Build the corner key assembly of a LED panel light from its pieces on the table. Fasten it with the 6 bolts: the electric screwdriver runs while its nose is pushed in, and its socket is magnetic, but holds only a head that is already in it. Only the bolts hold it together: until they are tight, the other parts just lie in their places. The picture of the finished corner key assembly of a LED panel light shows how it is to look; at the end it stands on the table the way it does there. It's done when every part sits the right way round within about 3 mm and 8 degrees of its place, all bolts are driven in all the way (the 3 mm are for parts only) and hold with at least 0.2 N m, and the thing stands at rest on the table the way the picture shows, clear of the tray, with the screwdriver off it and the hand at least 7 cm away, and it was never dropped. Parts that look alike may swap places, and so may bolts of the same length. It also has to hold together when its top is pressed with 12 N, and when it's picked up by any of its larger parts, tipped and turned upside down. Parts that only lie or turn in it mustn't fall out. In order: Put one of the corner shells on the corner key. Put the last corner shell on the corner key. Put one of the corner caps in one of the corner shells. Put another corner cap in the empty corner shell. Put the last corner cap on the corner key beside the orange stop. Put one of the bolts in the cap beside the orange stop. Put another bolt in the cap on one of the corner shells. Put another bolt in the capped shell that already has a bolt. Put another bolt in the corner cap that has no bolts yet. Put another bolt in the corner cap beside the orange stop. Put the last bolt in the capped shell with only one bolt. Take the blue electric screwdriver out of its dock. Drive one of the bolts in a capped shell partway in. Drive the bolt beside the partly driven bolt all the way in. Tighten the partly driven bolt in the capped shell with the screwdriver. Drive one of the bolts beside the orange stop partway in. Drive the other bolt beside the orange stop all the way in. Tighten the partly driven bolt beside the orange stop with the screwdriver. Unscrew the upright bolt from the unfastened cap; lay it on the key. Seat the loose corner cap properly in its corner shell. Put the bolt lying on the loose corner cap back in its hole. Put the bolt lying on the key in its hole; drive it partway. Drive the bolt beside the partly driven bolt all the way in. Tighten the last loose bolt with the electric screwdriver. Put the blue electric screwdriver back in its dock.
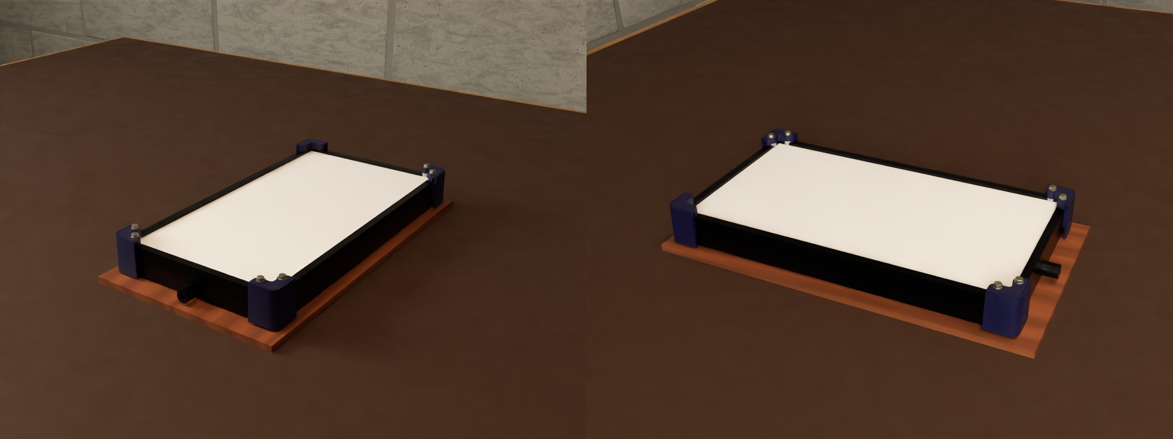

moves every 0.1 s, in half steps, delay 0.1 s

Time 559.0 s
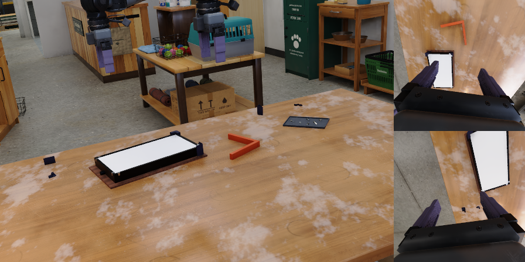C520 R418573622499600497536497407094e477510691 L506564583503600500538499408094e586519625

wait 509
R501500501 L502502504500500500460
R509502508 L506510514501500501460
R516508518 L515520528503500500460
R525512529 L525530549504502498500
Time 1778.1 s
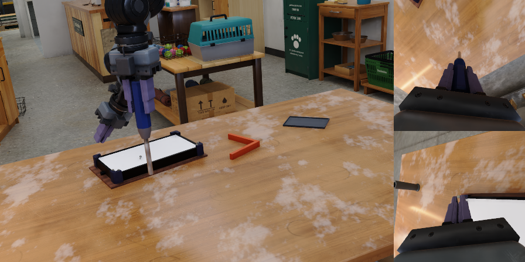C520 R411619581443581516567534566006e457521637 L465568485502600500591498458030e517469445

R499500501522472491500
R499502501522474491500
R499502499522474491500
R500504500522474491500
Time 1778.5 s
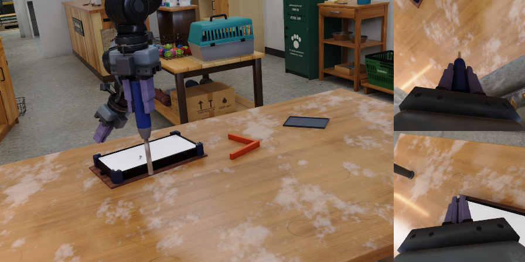C520 R411620581445581518552517584006e456519633 L465568485502600500591498458030e517469445

R501510501522474491500
R500528500518480493500
R500542500513486495500
R501538499506492497500
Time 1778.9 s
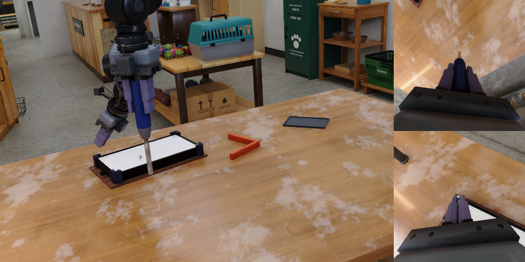C520 R411626582446582521539502592006e457520628 L465568485502600500591498458030e517469445

R501524499
R499514499
R497510500
R500506500
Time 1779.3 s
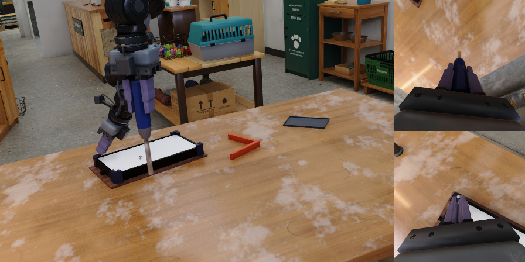C520 R411630582446582521538501592006e459522626 L465568485502600500591498458030e517469445

R501502501
hold
hold
hold
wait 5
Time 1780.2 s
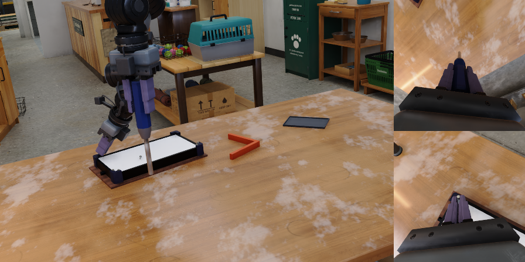C520 R412630582446582521538501592006e459522627 L465568485502600500591498458030e517469445

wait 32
R500502500
R500504500
hold
R500502497
R499504499
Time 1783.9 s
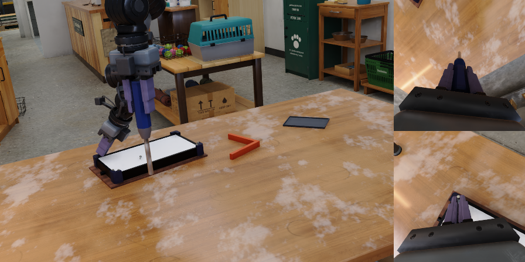C520 R412631582446582521538501592006e459522626 L465568485502600500591498458030e517469445

R499506499
hold
hold
R500502500
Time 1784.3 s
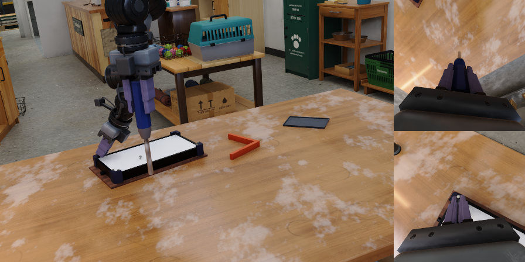C520 R411632582446582521538501592006e459523626 L465568485502600500591498458030e517469445

R500504500
hold
hold
hold
